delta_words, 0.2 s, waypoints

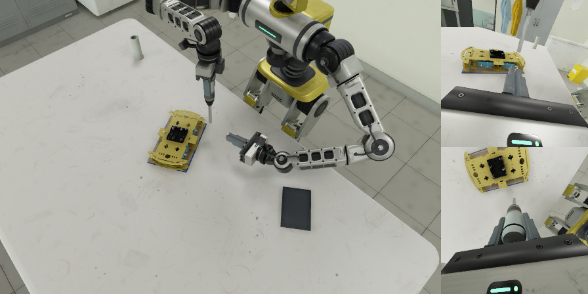R -42 781 816, -1 100 0, 28 0 96, 35. L 25 969 759, -82 8 57, 57 0 82, 2. Base. Camera 1822, -1 80 60, 100 1 0

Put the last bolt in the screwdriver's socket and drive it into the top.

R right 53 up 8 near 44 tipaway 0 close 10 L right 0 open 2 B500500499
